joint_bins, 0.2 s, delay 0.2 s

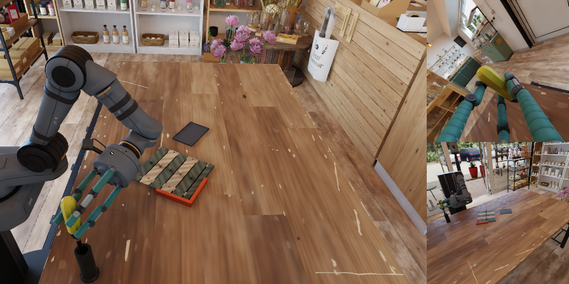R joints -12 18 19 125 -100 113 -70, 361 -248 225, -49 -84 -23, -87 50 0, 45. Torso joints 584. Base. Camera 590 -722 802, 11 79 -60, 99 -9 6

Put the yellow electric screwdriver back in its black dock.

128 128 136 131 131 121 141 60 128 128 128 128
